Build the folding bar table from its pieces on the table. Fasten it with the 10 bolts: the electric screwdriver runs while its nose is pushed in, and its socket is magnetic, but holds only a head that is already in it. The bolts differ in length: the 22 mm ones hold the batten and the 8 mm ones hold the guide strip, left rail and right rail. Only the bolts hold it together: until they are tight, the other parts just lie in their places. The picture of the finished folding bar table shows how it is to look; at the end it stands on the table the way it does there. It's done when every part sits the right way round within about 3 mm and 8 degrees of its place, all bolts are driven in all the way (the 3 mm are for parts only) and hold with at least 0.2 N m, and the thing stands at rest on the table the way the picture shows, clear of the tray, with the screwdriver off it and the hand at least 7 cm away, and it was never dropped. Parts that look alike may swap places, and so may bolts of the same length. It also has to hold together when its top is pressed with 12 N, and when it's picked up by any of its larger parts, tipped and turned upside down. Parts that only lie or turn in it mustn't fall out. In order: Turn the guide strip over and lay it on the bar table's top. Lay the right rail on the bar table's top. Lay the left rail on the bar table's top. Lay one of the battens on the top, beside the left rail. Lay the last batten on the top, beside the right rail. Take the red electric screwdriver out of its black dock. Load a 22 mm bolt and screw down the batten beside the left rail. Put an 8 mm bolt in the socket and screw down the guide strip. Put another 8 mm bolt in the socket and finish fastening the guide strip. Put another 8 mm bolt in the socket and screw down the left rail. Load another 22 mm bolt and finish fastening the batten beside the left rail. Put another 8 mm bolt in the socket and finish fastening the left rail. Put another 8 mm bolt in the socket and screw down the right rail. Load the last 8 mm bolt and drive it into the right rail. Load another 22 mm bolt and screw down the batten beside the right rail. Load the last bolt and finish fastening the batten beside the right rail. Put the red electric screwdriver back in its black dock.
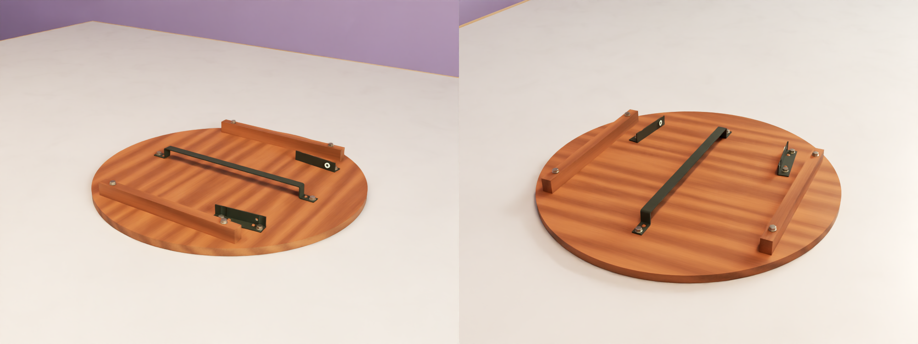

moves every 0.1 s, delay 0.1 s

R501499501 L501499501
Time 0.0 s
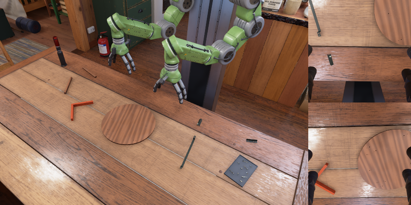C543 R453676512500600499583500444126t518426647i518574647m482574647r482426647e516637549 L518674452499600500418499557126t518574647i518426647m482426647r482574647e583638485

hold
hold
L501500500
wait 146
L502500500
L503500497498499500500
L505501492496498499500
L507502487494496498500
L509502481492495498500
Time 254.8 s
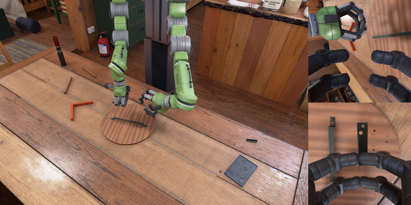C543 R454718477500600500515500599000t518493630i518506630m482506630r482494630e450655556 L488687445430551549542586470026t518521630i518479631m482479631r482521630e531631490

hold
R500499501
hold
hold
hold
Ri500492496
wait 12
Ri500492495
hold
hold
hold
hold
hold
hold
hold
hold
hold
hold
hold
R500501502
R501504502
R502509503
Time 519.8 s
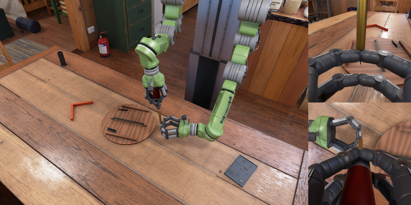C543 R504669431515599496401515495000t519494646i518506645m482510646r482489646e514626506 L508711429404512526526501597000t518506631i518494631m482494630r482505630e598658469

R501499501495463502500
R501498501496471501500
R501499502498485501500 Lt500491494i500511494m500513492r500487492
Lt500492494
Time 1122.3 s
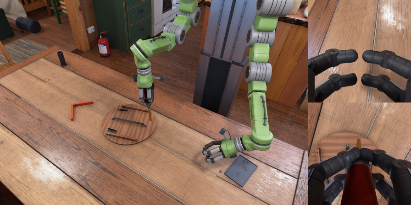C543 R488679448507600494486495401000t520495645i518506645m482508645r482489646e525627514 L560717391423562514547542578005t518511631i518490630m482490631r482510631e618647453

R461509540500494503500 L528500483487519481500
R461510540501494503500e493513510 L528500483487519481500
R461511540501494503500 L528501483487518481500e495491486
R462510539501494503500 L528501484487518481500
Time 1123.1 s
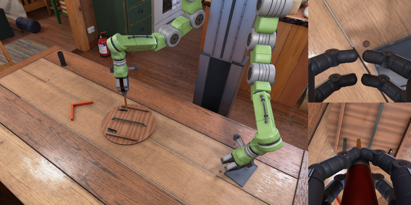C543 R456688480502600494504494400000t520495645i518506645m482508645r482489646e519635522 L585720376473596512594523527005t518511631i518490630m482490631r482510631e615642444

R472511528501496503500 L525501487488517483500
R480510520500497502500 L521501488489515485500
R487508513500498501500 L517501490491512488500
R494505507 L511501493494508492500
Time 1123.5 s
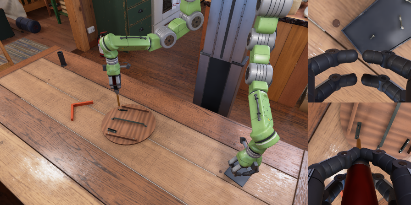C543 R446692489501600495509495401000t520495645i518506645m482508645r482489646e515637524 L594720371495600501600505504005t518511631i518490630m482490631r482510631e614644446

R498503503 L507501497496505495500
L504500499
R501499500500500501500
hold
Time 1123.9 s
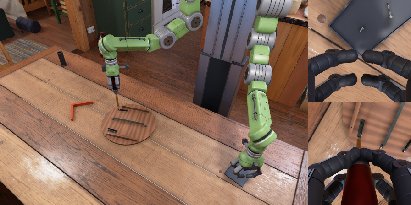C543 R445694489500600495509495401000t520495645i518506645m482508645r482489646e514637524 L596721369500600498600500500005t518511631i518490630m482490631r482510631e614644447

hold
hold
hold
hold
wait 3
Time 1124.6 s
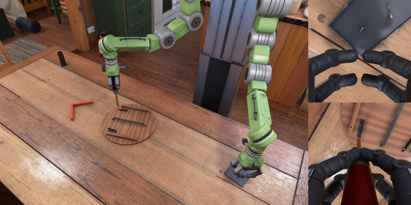C543 R445694489500600495509495401000t520495645i518506645m482508645r482489646e515637524 L596721369500600498600500500005t518511631i518490630m482490631r482510631e614644447

hold
hold
hold
hold
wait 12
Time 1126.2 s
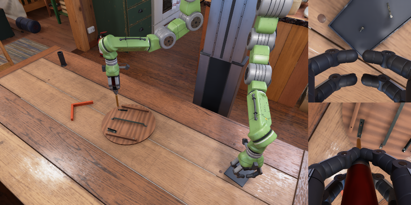C543 R445694489500600495509495401000t520495645i518506645m482508645r482489646e515637524 L596721369500600498600500500005t518511631i518490630m482490631r482510631e614644447

hold
hold
hold
hold
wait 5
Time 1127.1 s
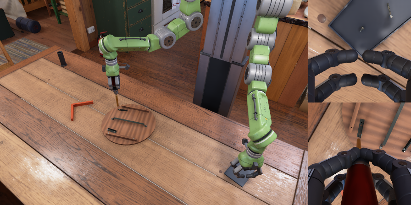C543 R445694489500600495509495401000t520495645i518506645m482508645r482489646e515637524 L596721369500600498600500500005t518511631i518490630m482490631r482510631e614644447

hold
hold
hold
R501499501
R501501501
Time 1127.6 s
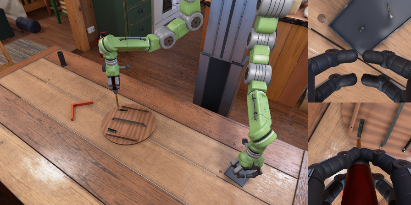C543 R445694489500600495509495401000t520495645i518506645m482508645r482489646e515637524 L596721369500600498600500500005t518511631i518490630m482490631r482510631e614644447

R502503501
R504505501
R505507501
R504507501
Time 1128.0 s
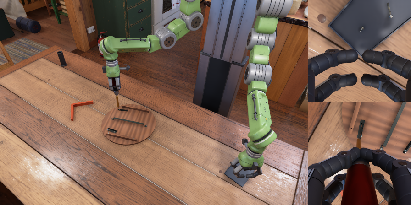C543 R446696489500600495509495400000t520495645i518506645m482508645r482489646e515638524 L596721369500600498600500500005t518511631i518490630m482490631r482510631e614644447

R502505500
R501503500
R500501501
hold
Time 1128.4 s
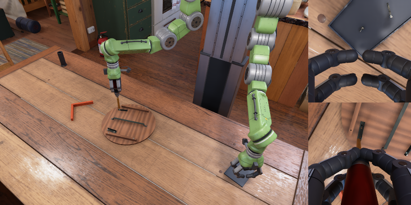C543 R447699489500600495509495401000t520495645i518506645m482508645r482489646e516639524 L596721369500600498600500500005t518511631i518490630m482490631r482510631e614644447

hold
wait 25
R502501500
R502503500
R502503500
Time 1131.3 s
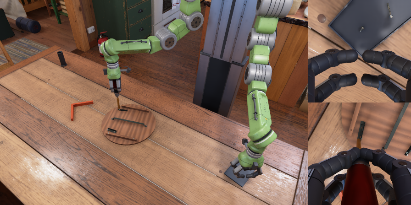C543 R447699489500600495509495400000t520495645i518506645m482508645r482489646e516640524 L596721369500600498600500500005t518511631i518490630m482490631r482510631e614644447

hold
hold
hold
hold
hold
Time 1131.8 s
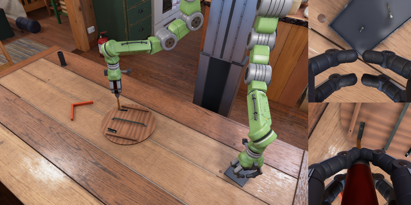C543 R447700489500600495509495401000t520495645i518506645m482508645r482489646e516640524 L596721369500600498600500500005t518511631i518490630m482490631r482510631e614644447

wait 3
R500499501
hold
R501500501
R501500501
R501501501
R501502501
hold
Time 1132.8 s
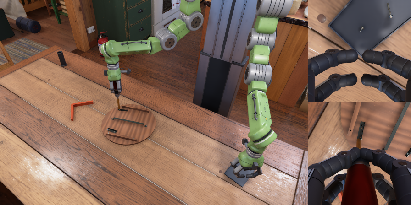C543 R447700489500600495509495401000t520495645i518506645m482508645r482489646e516640524 L596721370500600498600500500005t518511631i518490630m482490631r482510631e614644447

R501503501
R501504501
R501504501
R501504501
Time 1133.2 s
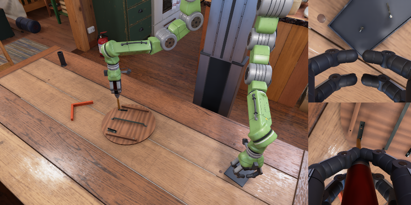C543 R447701489499600495509495401000t520495645i518506645m482508645r482489646e516640524 L596721369499600498600501500005t518511631i518490630m482490631r482510631e614644446

hold
hold
R501503502501500500500
hold
